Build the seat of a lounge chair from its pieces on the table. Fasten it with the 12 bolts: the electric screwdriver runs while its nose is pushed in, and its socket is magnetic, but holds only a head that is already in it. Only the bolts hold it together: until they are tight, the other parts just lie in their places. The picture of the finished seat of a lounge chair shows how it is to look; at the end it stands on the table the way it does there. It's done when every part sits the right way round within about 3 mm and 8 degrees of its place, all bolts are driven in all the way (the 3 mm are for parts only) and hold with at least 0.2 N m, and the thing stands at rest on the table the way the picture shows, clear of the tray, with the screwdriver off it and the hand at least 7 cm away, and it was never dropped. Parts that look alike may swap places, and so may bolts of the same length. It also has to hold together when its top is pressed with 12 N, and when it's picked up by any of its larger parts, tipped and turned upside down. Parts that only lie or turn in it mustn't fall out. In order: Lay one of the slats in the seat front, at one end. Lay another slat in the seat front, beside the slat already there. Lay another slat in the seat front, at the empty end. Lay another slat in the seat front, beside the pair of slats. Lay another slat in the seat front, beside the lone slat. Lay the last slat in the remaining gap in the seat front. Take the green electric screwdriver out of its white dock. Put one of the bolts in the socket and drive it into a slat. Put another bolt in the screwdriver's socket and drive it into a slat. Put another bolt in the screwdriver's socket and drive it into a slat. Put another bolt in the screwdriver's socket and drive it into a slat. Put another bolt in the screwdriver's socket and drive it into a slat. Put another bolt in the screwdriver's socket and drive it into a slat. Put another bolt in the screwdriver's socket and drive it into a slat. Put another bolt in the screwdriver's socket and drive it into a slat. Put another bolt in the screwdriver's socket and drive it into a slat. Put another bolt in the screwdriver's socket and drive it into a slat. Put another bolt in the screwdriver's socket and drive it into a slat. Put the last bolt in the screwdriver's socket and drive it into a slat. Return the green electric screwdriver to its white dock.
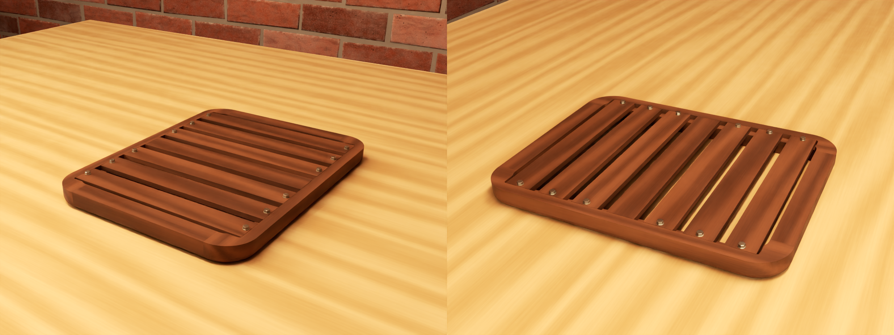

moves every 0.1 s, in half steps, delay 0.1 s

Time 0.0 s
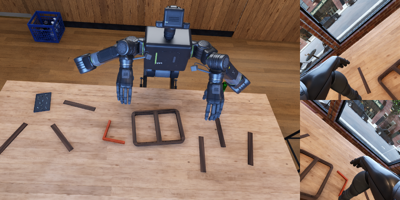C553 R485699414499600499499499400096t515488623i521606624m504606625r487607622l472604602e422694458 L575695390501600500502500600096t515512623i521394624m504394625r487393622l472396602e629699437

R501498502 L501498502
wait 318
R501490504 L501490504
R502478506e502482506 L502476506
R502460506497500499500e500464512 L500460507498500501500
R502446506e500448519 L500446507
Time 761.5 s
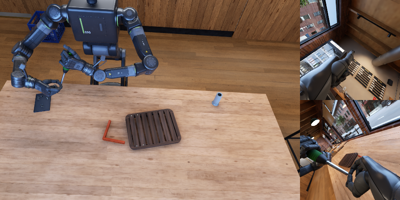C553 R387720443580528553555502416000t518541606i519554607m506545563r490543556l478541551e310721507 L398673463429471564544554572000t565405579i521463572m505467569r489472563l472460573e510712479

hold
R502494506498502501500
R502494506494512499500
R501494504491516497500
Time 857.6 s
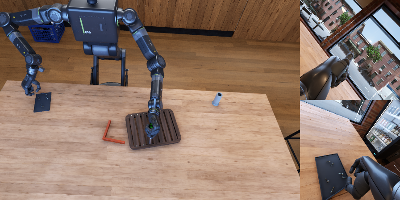C553 R330768462515598487440499420003t518533606i518560608m507543574r490540566l478540559e286694543 L501721369428491432431515571000t565405579i522464571m505467568r489472562l472461573e522726496

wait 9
L501498502
L501506502
L501514502
L500518500
L498518501
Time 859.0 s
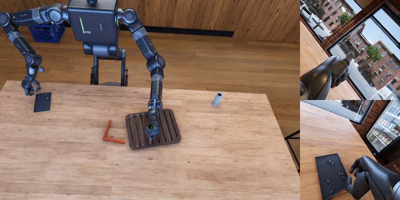C553 R330768462515598487440499420003t518533606i518560608m507543574r490540566l478540559e286693543 L501723369428491431431515571000t565405579i522464571m505467568r489472562l472461573e521726495

L499524503
L501522502
Lm500497493
L503520501
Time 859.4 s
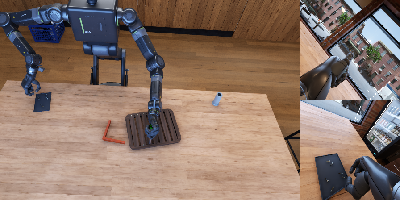C553 R329767462515598487440499420003t518533606i518560608m507543574r490540566l478540559e286694543 L501724370428492432431516571000t565405579i522464571m505467568r489472562l472461573e520726495

hold
L503520501
hold
L504520499
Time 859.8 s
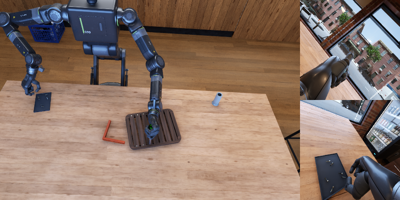C553 R329768462515598487440499420003t518533606i518560608m507543574r490540566l478540559e286694543 L500724370428492432431516571000t565405579i522464571m505467568r489472562l472461573e520726495

L504522499
hold
hold
hold
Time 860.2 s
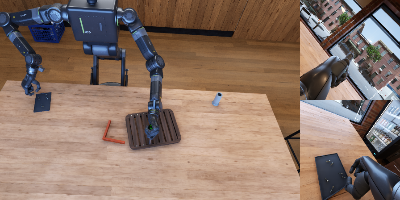C553 R329767462515598487440499420003t518533606i518560608m507543574r490540566l478540559e286694543 L500724369428492432431515571000t565405579i522464571m505467568r489472562l472461573e520726495

hold
hold
hold
L504522502
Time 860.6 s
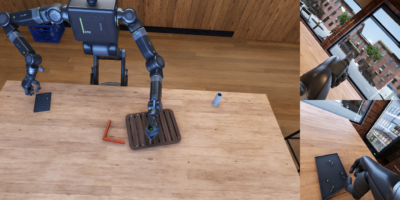C553 R329767462515598487440499420003t518533606i518560608m507543574r490540566l478540559e286694543 L500725369428492432431515571000t565405579i522464571m505467568r489472562l472461573e520726495

hold
hold
hold
hold
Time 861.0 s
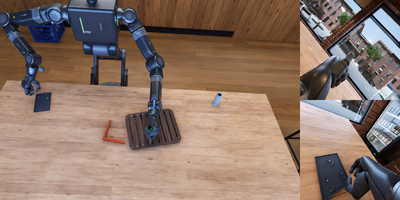C553 R329767462515598487440499420003t518533606i518560608m507543574r490540566l478540559e286694543 L500725370428492432431516571000t565405579i522464571m505467568r489472562l472461573e520726495

L503522501
hold
hold
hold
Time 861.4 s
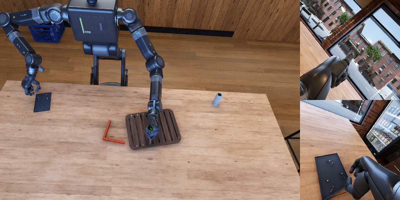C553 R329767462515598487440499420003t518533606i518560608m507543574r490540566l478540559e286694543 L500725370428492432431516571000t565405579i522464571m505467568r489472562l472461573e520726495

L506522501
hold
hold
hold
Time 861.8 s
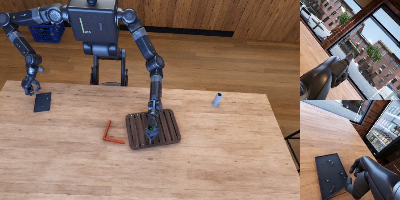C553 R329767462515598487440499420003t518533606i518560608m507543574r490540566l478540559e286694543 L500725370428492432431516571000t565405579i522464571m505467568r489472562l472461573e520726495

hold
L503522501
hold
hold
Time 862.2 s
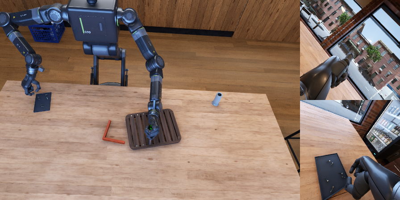C553 R329767462515598487440499420003t518533606i518560608m507543574r490540566l478540559e286693543 L500725369428492432431516571000t565405579i522464571m505467568r489472562l472461573e520726495

hold
hold
hold
hold
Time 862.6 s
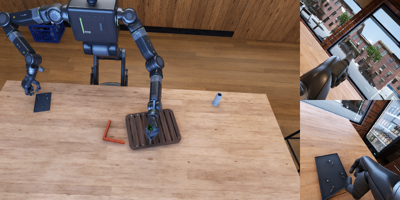C553 R329767462515598487440499420003t518533606i518560608m507543574r490540566l478540559e286693543 L500725369428492431431516571000t565405579i522464571m505467568r490472562l472461573e520726495

L506522501
hold
hold
hold
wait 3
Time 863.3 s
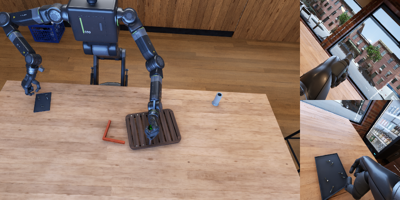C553 R329767462515598487440499420003t518533606i518560608m507543574r490540566l478540559e286694543 L500725370427492432431516571000t565405579i522464571m505467568r490472562l472461573e520726495

hold
hold
Le502498499
hold
hold
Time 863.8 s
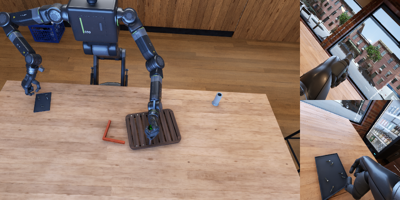C553 R329767462515598487440499420003t518533606i518560608m507543574r490540566l478540559e286694543 L500725370427492432431516571000t565405579i522464571m505467568r490472562l472461573e521725494

hold
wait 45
L503516501
L506512501
L515506505498500508500
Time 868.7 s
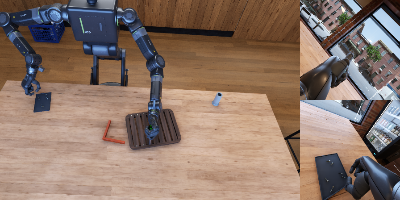C553 R329767462515598487440499420003t518533606i518560608m507543574r490540566l478540559e286694543 L500725369428492432431515571000t565405579i522464571m505467568r490472562l472461573e521725495

L527502511495500515500
L540502517491500523500
L549504520488500529500
R502502499 L556508523486500533500
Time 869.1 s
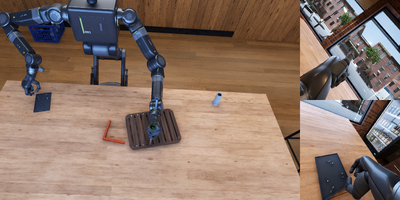C553 R329767462515598487440499420003t518533606i518560608m507543574r490540566l478540559e286693543 L506723371429482432430511571000t565405579i522464571m505467568r489472562l472461573e522726496

R503508498 L559510524487500535500
R504512499 L560514525487500535500
R506514498 L557516525487500535500
R506514498 L541516519489500524500
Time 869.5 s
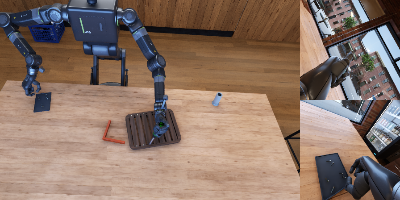C553 R330769462515598487440499420003t518533606i518560608m507543574r490540566l478540559e287696543 L517722376435460435429501570000t565405579i522464571m505467568r489472562l472461573e522727497

R505516497498500501500 L518510510
R505516497 L504502502499500503500
R506516498 L498496501
R506512498 L498486501
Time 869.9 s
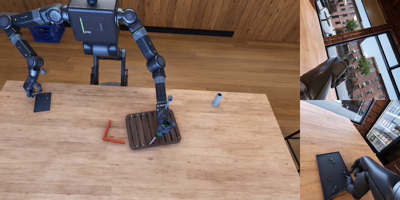C553 R331773461515598487440498420003t518533606i518560608m507543574r490540566l478540559e287699542 L521722378439453436429498570000t565405579i522464571m505467568r489472562l472461573e522727497

R502510499 L498474501
R500512500 L501458502
R499516503 L501452502
R499518503 L500458500
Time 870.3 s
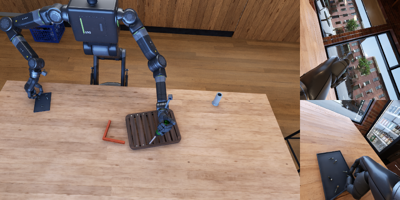C553 R331775461515598487440498420003t518533606i518560608m507543574r490540566l478540559e288701542 L521718378439453436429497570000t565405579i522464570m505467568r489472562l472461573e524727498

R499514503e502504496 L499466498
R499508503 L497480499
R499508503i499501501
hold
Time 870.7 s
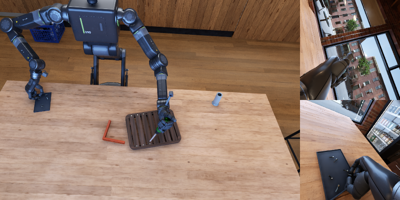C553 R331777461514598486440497420003t518533606i519559607m507543574r490540566l478540559e288702542 L521711377439453436429497570000t565405579i522464570m505467568r489472562l472461573e525726499

Rt500501500i499500501
hold
Rt500503499i500498500m500500498r500500499l501500499
Rt501506497i501496499m500500497r500500497l501500497
Rm500500497
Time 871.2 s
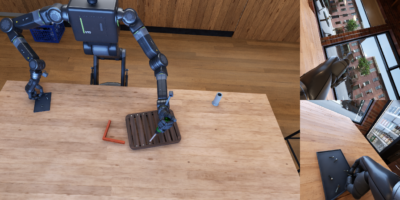C553 R331777461514598486440497420000t518537605i519557606m507543572r490540565l479540558e288702542 L521712377439453436429497570000t565405579i522464570m505467568r489472562l472461573e525726499

Rt500504498i500497499m500500497r500500497l500500497
Ri500498500m500500497r500500497l500500498
Rt500502500i500498500m500500497r500500497l500501498 L501496502
Ri500498500m500500497r500500497l501501498
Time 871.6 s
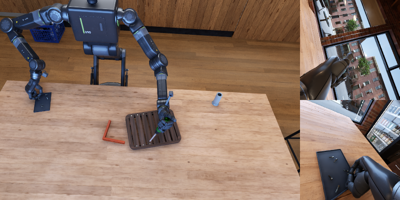C553 R331777461514598486440497420000t518541603i519555605m507543569r490540561l479540555e288702542 L521712377439453436429497570000t565405579i522464570m505467568r489472562l472461573e525726499

R505504508i500498501m500500497r500501497l500501498
R512504511t500500501i500499501m500500497
R517506515t499496503i499503503m499500504r500500504l500499503
R517506515
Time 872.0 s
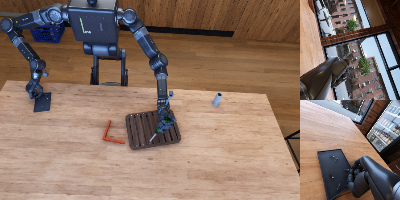C553 R332777461514598486440497420000t518541604i519554605m507543566r490541558l479541553e288702542 L521712378439453436429497570000t565405579i522464570m505467568r489472562l472461573e525726499

R497498499500500500500i499504503l500499503
Ri499504504m500500502r500500502l500500502
Rm500500502r500500502l500500502
Rm500500502r500500502
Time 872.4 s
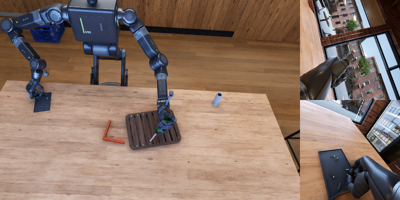C553 R332777461514598486440497420000t517537607i518558608m506543571r490540563l479540557e288702542 L521712378439453436429497570000t565405579i522464570m505467568r489472562l472461573e526726499

Rm500500502r500500502l500499502
Rm500500502
Rm500501502
hold
Ri499500500
Ri499500500
Ri500499500
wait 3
Ri500500499
hold
hold
Ri500499500
R503504505 L498494501
R508508509502500499500 L497490502501500497500
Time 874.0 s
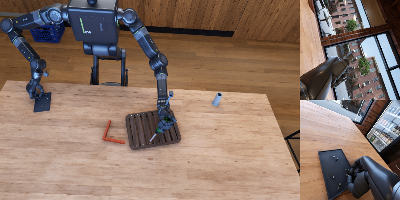C553 R332777461514598486440497420000t517537607i518558608m506544574r490540566l479539559e288702542 L521712377439453436429497570000t565405579i522464570m505467568r489472562l472461573e526726499

R510512512503500498500t500505500i500495500 L495488503
R510512512i501495500
Rt500504500i500495500
R502510503t500498500i500499500
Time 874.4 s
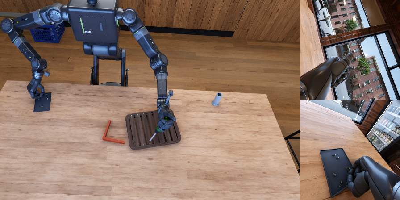C553 R334777463515598486440498420000t518541606i519555608m506544574r490540566l479539559e289703542 L521710378439453436429498570000t565405579i522464570m505467568r489472562l472461573e526726500

Rt500500499i500497499m500500499r500500499l500500499
Rt501503498i501495498m500500497r500500497l501501498
Ri501495498m500500497l501501497 L500496500
Rt501504498m500500497r500500497
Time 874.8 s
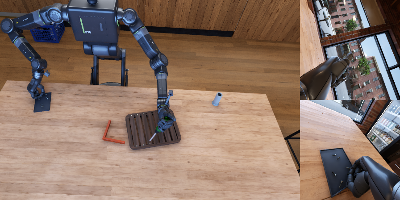C553 R334778463515598487440498420000t518541605i519554607m506544572r490540564l479539558e289703542 L520710378439453436429498570000t565405579i522464570m505467568r489472562l472461573e526726500

R502506503t500502499i500497499m500500497r500500497l500500498
R504500502m500500497l500500498
R504496502m500500497r500501498
R502490503l500501499
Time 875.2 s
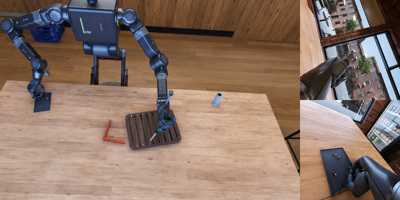C553 R334778463515598487440499420000t518541605i519554607m506544568r490540560l479540555e289703542 L521710378439454436429498570000t565405579i522464570m505467568r489472562l472461573e526726500

R501484502t501503499l500501499
R500476500t501504498i501496498m500501498r499501498l500501498
R499478498t501505498
Ri501495497m500501497r500501498l500501498
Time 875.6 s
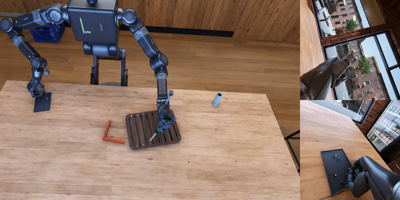C553 R334774463515598487440499420000t518541606i519553608m506545566r490541558l479541553e288701542 L521710378439454436429498570000t565405579i522464570m505467568r489472562l472461573e526726500

Rr500501498
Rm500500498
Rt500505497r500501499l500500499
hold
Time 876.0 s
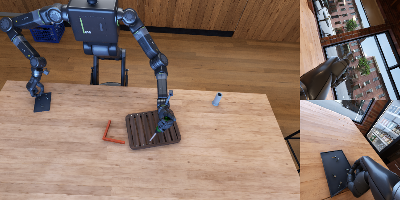C553 R334774463515598487440499420000t518541606i519553608m506545563r490542557l478542552e288701542 L521710378439454436429498570000t565405579i522464570m505467568r489472562l472461573e526726500

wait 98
Ri501494497
hold
hold
hold
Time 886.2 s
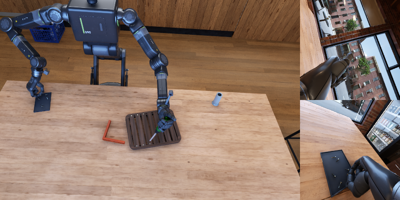C553 R334774463515598487440499420000t518541606i519553608m506545563r490543556l478542551e288701542 L521710378439454436429498570000t565405579i522464570m505467568r489472562l472461573e526726500

hold
R501494502 L498494504
R502476503 L486484512498504497500
R504456502 L469474522493512497500
R511440498500494493500 L447468540491520497500
R518436495503488486500 L427470553488526496500
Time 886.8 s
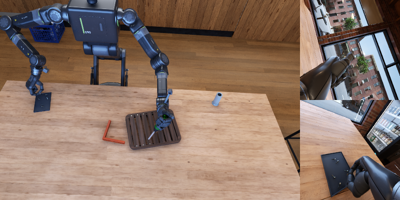C553 R335769463515598487440499420000t518541606i519553608m506545563r490543556l478542551e287698542 L517708381435453441432501573000t565405579i522464570m505467568r489472562l472461573e527726501

R522442493503482483500 L417474559486528497500
R522456493502482482500 L412476560485530495500
R519468490502482482500 L410478559485530495500
R518476488502482482500 L409478562485530495500
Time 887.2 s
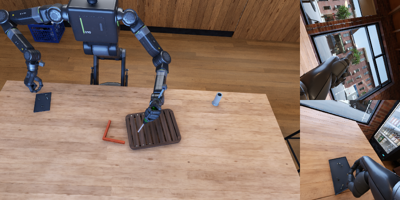C553 R340758461529595492451508413000t518541606i519553608m506545563r490543556l478542551e285689543 L498702394423449460449510585000t565405579i522464570m505467568r489472562l472461573e532727508

R518482488502482482500 L409480562483530497500
R518484488502482482500t501505497 L414478561483532497500
R519484485501482483500 L414478559484532494500
R519484485501484483500 L415478553484530494500
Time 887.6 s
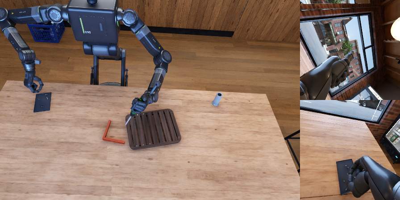C553 R344754459541591498463514408000t518541606i519553608m506545563r490543556l478542551e285687543 L481699407416448482468520592000t565405579i522464570m505468568r489472562l472461573e533727510

R520486487502484484500 L415478553485530495500
R520488487503484483500 L416476555485530495500
R520488487502482482500 L415476556485530495500
R519488490502482482500 L412476555483530497500
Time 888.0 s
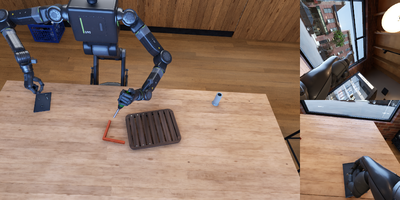C553 R348752456551586505476519405000t518541606i519553608m506545563r490543556l478542551e286690541 L464695419414450505487530594000t565405579i522464570m505468568r489472562l472461573e532726507

R518488488501482483500 L411478558485530495500
R518490488502484482500 L412476560484530494500
R522490486502484482500 L412478563484528494500
R523488487502482482500 L413478564483528497500
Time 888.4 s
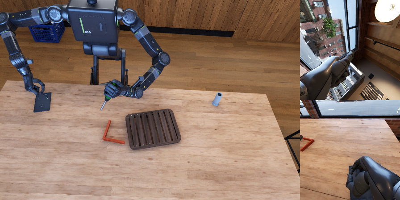C553 R351750454560579512490523403000t518541606i519553608m506545563r490543556l478542551e287694539 L446692432416453527507540591000t565405579i522464570m505468568r489472562l472461573e529726503

R523488487502480482500 L413476564485530495500
R525488486502482482500 L412472563485530495500
R526490485502482482500 L414474561483530497500
R526490488502480482500 L417480559483528497500
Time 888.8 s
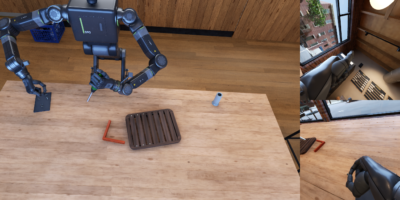C553 R356747451568570522505525403000t518541606i519553608m506545563r490543556l478542551e289701534 L429688445423459548526548584000t565405579i522464570m505468568r489472562l472461573e523725496

R526488485501480480500 L415482560484528494500
R528486484503480479500 L412478560484530494500r499498495
R529486486503480479500 L412476560483530497500
R529486486503478479500 L415476556483528497500
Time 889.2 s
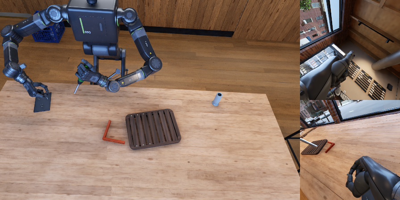C553 R361745449573560533522524406000t518541606i519553608m506545563r490543556l478542551e293709528 L413685457433466566543556571000t565405579i522464570m505468567r489472561l472461573e513724488

R532486486503478479500 L429480549486522497500
R535484484502478477500 L448484537491516497500i500498494
R537484488502478477500 L474490522493510497500
R537484488502478477500
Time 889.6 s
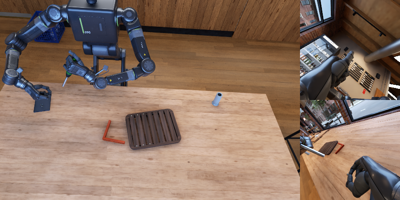C553 R366742446575548545540521411000t518541606i519553608m506545563r490543556l478542551e300717519 L402682465442472576552559562000t565405579i521464570m505468567r489472561l472461573e505721482

R540482488503478479500
R543480489503478479500 Lm500497493r500497495
R553470494504480481500e539512453
R562462500503482483500 L502496503
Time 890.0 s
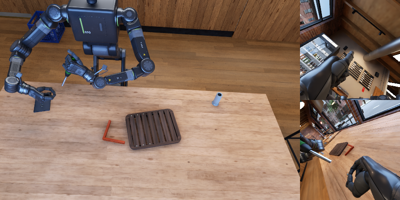C553 R374738444574536557555516418000t518541606i519553608m506545563r490543556l478542551e308721510 L402682465442473577553559561000t565405579i521464570m505468567r489472561l472461573e505721481

R555462507501488490500
R538472511
R523480509
R515484505
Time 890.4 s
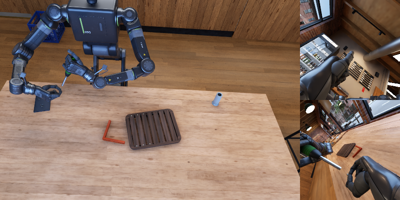C553 R382732445572532561560514421000t518541606i519553608m506545563r490543556l478542551e311722507 L402682465442473577553559561000t565405579i521464570m505468567r489472561l472461573e505721482

hold
R507492503
hold
hold
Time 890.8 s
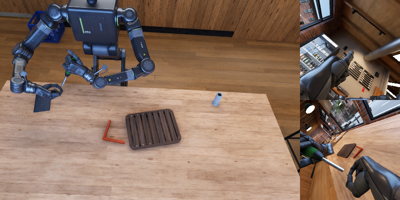C553 R384731445572532561560514421000t518541606i519553608m506545563r490543556l478542551e311721507 L402682465442473577553559561000t565405579i521464570m505468567r489472561l472461573e505721482

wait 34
R501496502499502498500 L502496503498498501500
R504492499493510497500 L501496502501496502500
R506490498491518497500 L498496501501492502500
R507490500488522496500 L498494501504490502500
